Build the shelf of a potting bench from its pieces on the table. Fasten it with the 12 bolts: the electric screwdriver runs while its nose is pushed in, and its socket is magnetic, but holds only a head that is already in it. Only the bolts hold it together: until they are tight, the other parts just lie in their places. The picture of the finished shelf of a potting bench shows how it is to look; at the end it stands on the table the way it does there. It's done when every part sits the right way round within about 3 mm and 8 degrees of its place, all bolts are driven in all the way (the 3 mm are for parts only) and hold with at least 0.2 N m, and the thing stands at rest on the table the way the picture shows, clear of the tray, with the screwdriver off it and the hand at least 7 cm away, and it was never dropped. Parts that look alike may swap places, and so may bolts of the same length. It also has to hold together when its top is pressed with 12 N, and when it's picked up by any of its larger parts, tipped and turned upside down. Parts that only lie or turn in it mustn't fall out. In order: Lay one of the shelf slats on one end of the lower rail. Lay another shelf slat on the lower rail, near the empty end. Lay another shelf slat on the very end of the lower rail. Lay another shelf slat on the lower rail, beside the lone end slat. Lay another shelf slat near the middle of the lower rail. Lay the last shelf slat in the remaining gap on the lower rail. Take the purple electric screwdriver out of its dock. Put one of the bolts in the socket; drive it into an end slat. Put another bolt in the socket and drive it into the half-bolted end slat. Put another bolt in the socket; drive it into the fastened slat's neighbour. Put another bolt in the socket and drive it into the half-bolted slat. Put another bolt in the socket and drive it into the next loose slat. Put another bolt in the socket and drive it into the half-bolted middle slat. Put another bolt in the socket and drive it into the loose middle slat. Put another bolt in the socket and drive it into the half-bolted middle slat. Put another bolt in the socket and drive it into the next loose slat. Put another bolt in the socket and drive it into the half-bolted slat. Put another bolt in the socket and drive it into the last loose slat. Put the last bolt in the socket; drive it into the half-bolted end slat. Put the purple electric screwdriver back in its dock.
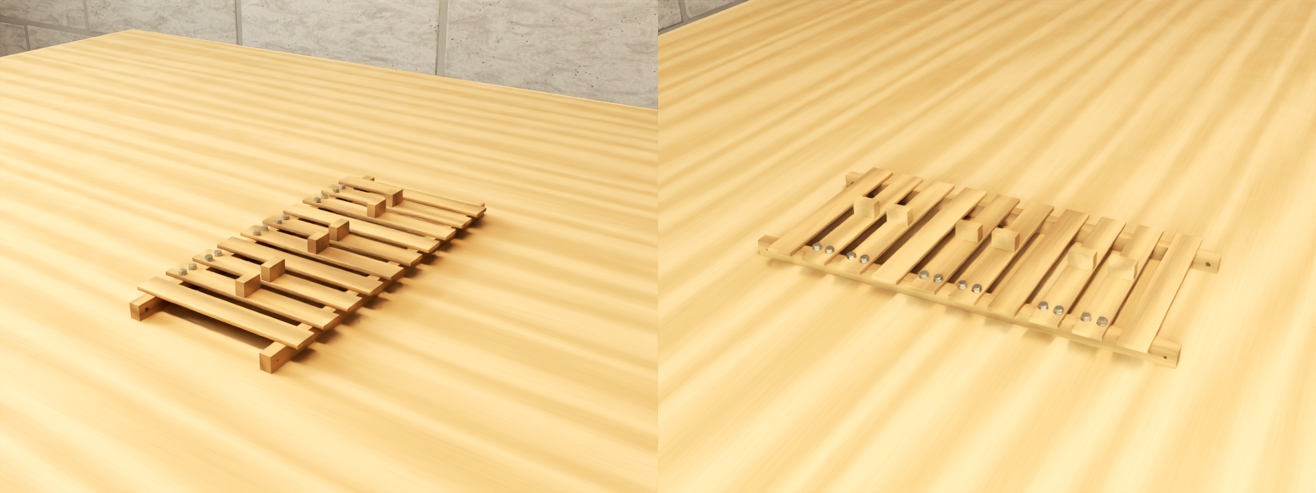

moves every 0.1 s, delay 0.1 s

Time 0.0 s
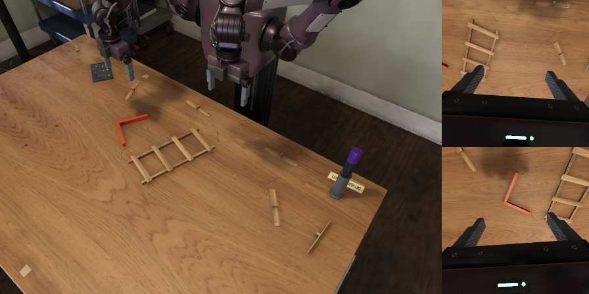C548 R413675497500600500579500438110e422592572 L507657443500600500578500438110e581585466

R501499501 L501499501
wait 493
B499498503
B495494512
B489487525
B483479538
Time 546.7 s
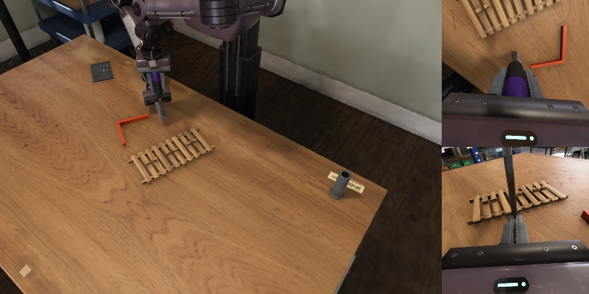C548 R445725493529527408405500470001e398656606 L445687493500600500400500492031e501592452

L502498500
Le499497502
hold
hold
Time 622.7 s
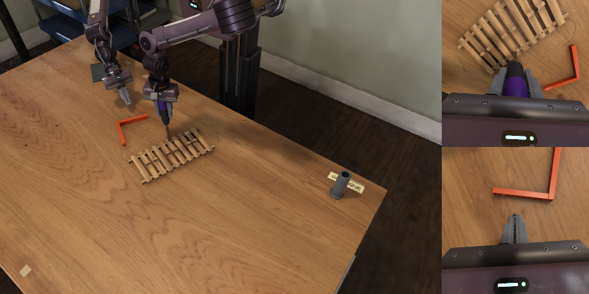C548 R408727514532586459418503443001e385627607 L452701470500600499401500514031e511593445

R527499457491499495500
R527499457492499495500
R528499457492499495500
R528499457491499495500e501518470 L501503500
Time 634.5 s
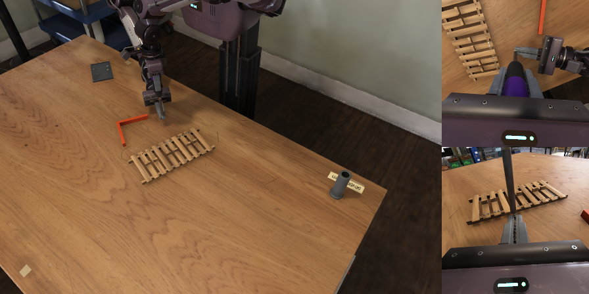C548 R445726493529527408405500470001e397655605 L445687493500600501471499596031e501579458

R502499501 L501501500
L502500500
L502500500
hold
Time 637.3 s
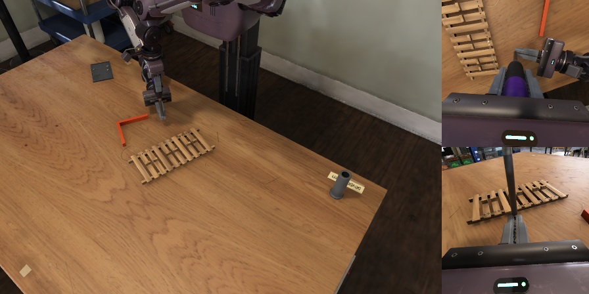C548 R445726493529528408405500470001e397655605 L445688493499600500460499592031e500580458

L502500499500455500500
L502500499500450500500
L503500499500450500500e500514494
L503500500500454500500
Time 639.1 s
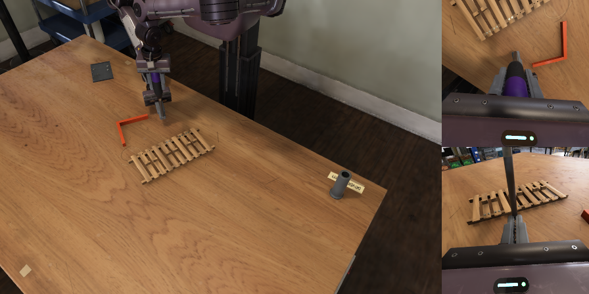C548 R445726493529527408405500470001e397655605 L445688492500600500400500498031e501590452

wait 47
R501500500500500500515
R501500500500500500507
hold
hold
hold
R501499502
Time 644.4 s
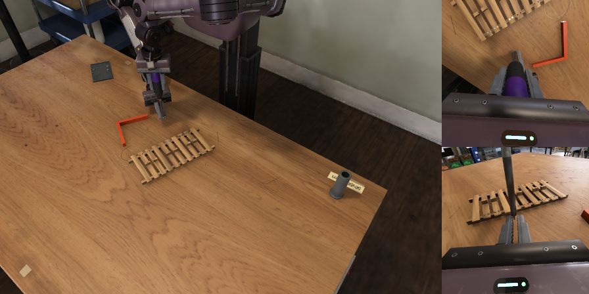C548 R445726493529527408405500470007e397655605 L445688492500600500400500498031e501590453

R500499504
R499499507
R498500511
R496500518 L502496500e501495502
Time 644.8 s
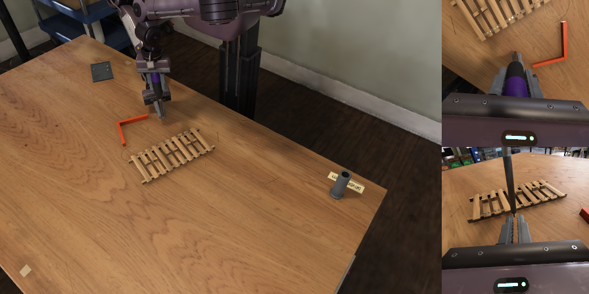C548 R444726495529527408405500470007e397654606 L445688492500600500400500498031e501590453

R494500525500500500493 L502492498
R488499531504502496500 L501491491500502500500
R481500535510504491500 L501494481500503500500
R477500536514506486500 L501498469500505501500
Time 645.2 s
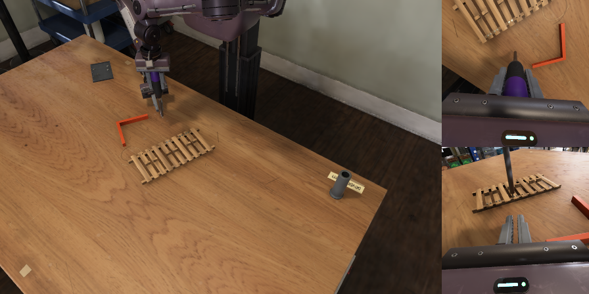C548 R439726507528531409404506472003e396649612 L445686490500600500400500500031e502588453

R475499533517508483500 L501502460500507501500
R475500531518510481500 L501504460500507500500
R475500531518512481500 L502506464499505500500
R475500533519513482500 L501507472499504500500
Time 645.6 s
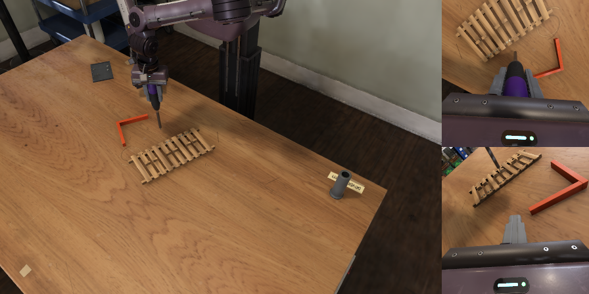C548 R428726522526546415407537491000e393634620 L445687473500600500400500510031e508588449

R475499532519513483500 L501507481500503500500
R474499531518514484500 L502506489500502500500
R474500531518515484500 L502506496
R474500531519517484500
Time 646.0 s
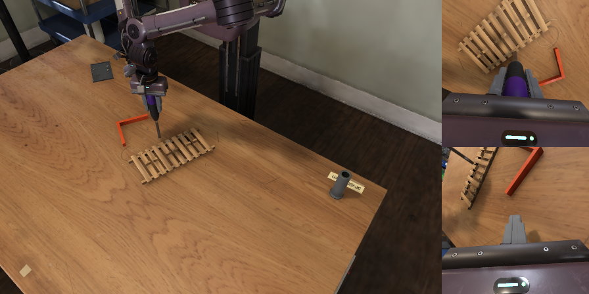C548 R416726536524562425422558523000e394619625 L444691465500600500401500514031e510590447

R474499530519518485500 L501500500
R474499531518518486500
R474499531517519487500
R474499531517521488500
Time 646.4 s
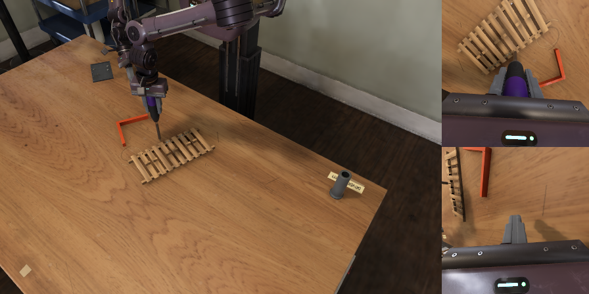C548 R404726550521576438447562558000e396607628 L444692465500600500401500514031e510590447

R474500531518521489500e507487506
R474500532518521490500 Le498497501
R473499531517522491500
R474499532516523493500
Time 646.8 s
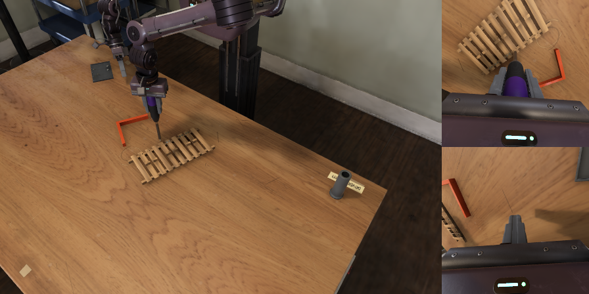C548 R393726564517587453481549585000e399600630 L444692465500600500401500514031e510590447

R474499532516524494500
R474499532516525494500
R474499531516525495500
R474500532516525497500
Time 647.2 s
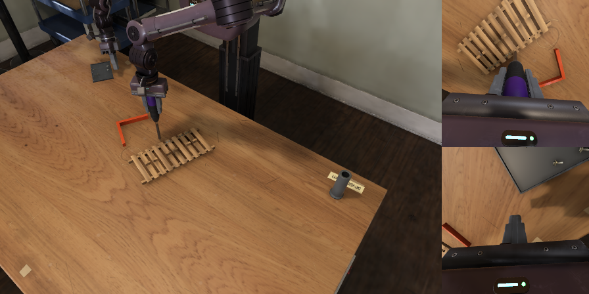C548 R381726578512595470519527594000e400597631 L444692465500600500401500514031e509590447

R474500532515525498500
R476500529513523499500
R479501525511520500500
R484503520509517500500
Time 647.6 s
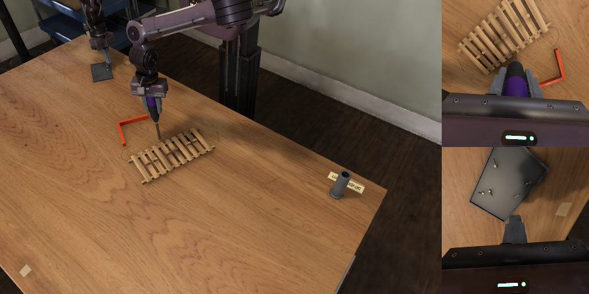C548 R369726591507599487553507584000e400597631 L444692465500600500401500514031e509590447

R489504515507513501500
R493504510505508501500
R498505505
R501504502
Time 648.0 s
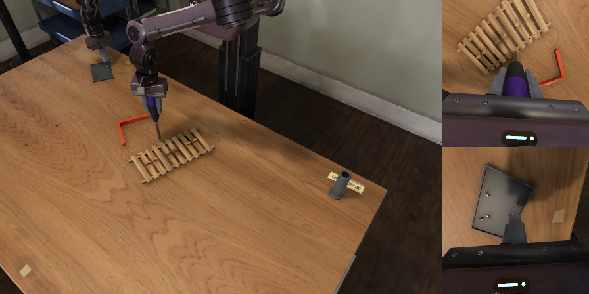C548 R364728597505600495567500574000e398600630 L444692465500600500401500514031e509590447

hold
hold
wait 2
R501499500
hold
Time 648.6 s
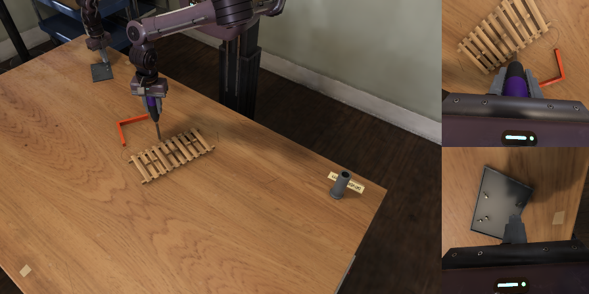C548 R364729597505600495567500575000e398601630 L444692465500600500401500514031e509590447

hold
hold
hold
hold
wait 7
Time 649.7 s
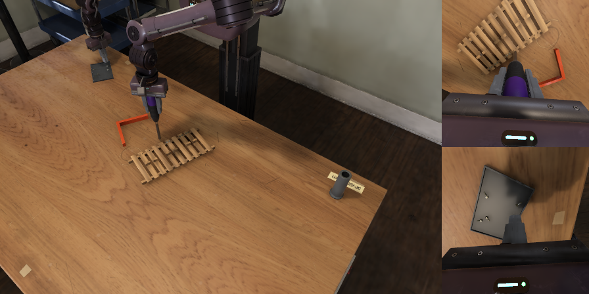C548 R364729597505600495567500575000e398601630 L444692465500600500401500514031e509590447

hold
hold
hold
hold
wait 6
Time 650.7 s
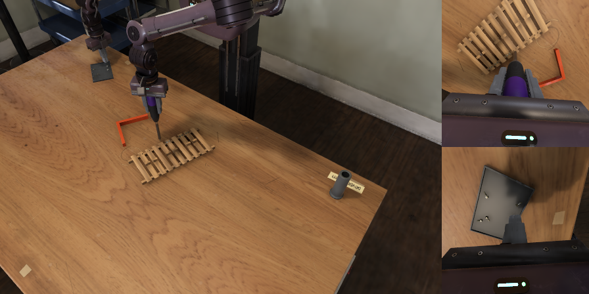C548 R364729597505600495567500575000e398601630 L444692465500600500401500514031e509590447

hold
hold
hold
hold
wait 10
